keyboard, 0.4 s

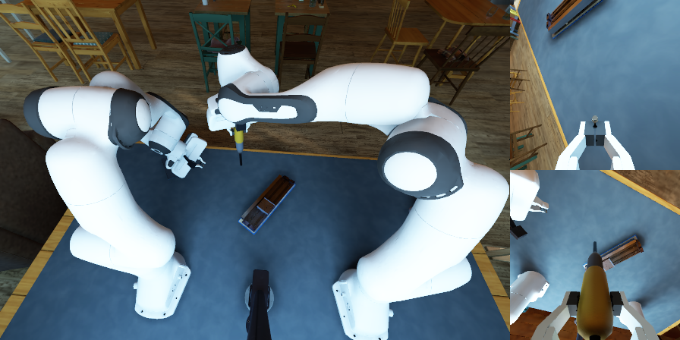R -60 550 576, 0 100 0, 96 0 30, 34. L -250 808 622, 72 70 -6, -59 55 -60, 2. Camera 904, 0 81 59, 100 0 0

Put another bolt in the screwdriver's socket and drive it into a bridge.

R> x34 L> d64 r12 s19 k20 q13 l14 x2
